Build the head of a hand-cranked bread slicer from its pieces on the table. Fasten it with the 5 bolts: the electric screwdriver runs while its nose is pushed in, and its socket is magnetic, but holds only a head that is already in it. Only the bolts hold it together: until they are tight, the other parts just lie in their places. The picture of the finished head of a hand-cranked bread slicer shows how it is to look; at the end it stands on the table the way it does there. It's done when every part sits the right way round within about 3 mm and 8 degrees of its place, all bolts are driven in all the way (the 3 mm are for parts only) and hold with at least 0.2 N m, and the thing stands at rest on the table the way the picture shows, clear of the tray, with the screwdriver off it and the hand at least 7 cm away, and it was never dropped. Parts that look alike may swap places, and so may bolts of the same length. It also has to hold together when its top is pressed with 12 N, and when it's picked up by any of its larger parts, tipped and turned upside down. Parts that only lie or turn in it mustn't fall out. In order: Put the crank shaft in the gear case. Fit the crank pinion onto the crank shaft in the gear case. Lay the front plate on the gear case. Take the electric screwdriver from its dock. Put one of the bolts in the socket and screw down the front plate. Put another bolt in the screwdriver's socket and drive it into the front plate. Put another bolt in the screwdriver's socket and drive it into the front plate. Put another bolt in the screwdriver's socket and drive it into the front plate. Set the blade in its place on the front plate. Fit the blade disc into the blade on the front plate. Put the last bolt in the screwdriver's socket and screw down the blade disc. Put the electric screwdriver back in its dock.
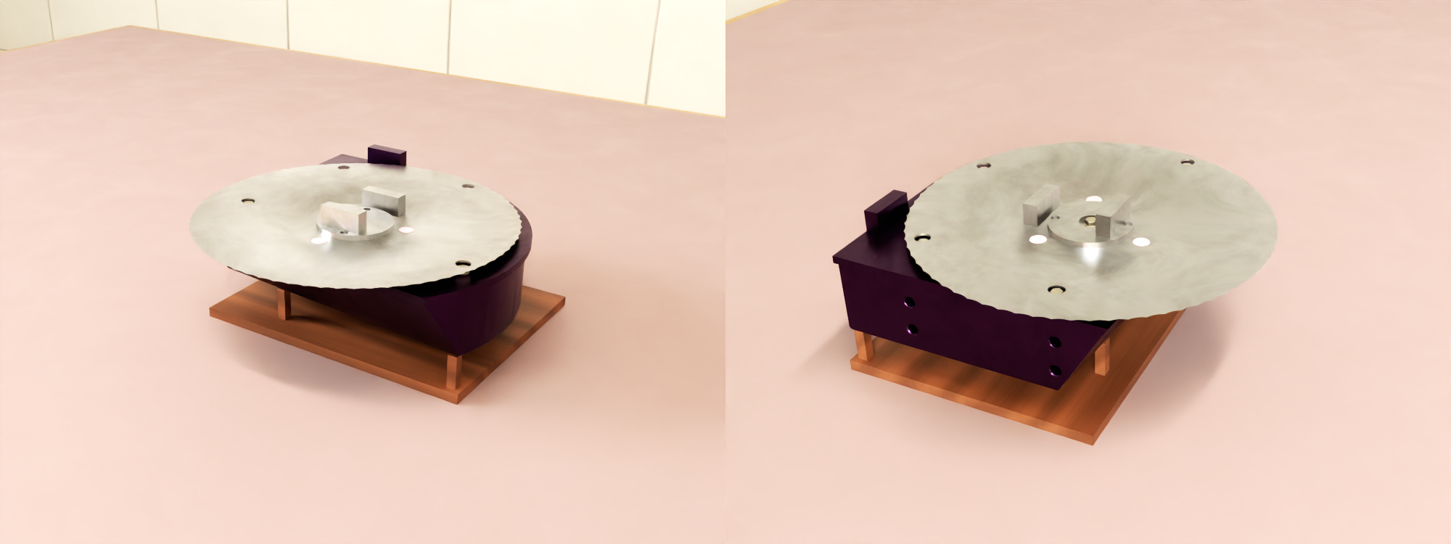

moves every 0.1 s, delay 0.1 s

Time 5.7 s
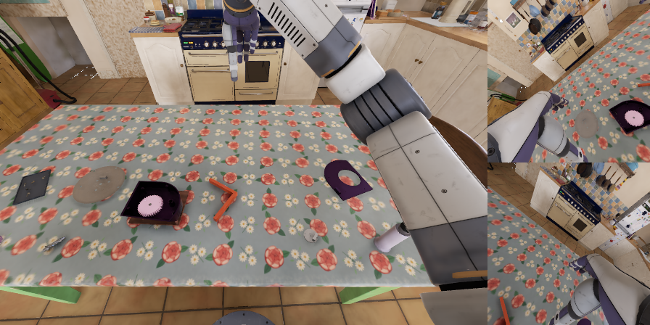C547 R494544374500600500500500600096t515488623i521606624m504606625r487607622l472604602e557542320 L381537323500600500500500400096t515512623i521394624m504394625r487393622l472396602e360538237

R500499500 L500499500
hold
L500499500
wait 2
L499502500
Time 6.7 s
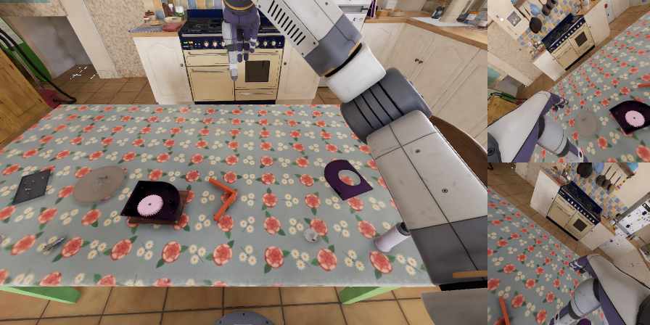C547 R494544374500600500500500600096t515488623i521606624m504606625r487607622l472604602e557542320 L380539323501600500502500400096t515512623i521394624m504394625r487393622l472396602e360540236

L495520505499496498500
L498522507500496497500e498520505
L501524509499497497500
L505525512e499520510
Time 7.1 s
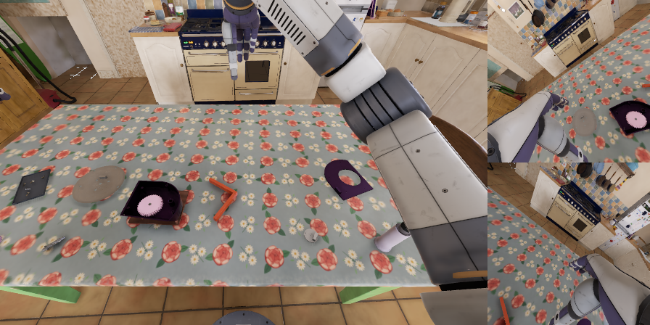C547 R494543374500600500500500600096t515488623i521606624m504606625r487607622l472604602e557542320 L378547325505600499507498400096t515512623i521394624m504394625r487393622l472396602e359546238

L509524515499499499500e500521516
Re500500500 L515522517500500499500e501521519
L520520519500502499500e502517521
L524517520500502500500e503512523
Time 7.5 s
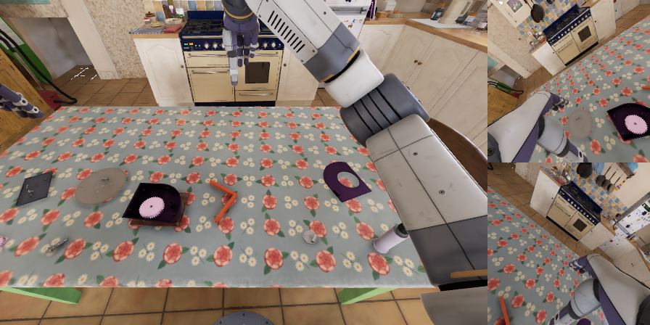C547 R494546374500600500500500600096t515488623i521606624m504606625r487607622l472604602e558544321 L382560331507600498509497400096t515512623i521394624m504394625r487393622l472396602e359558243

L525511520500503502500e504507524
L525510518501503503500e504505522
L525507516501503503500e505503521
L523505514501503503500e505501519
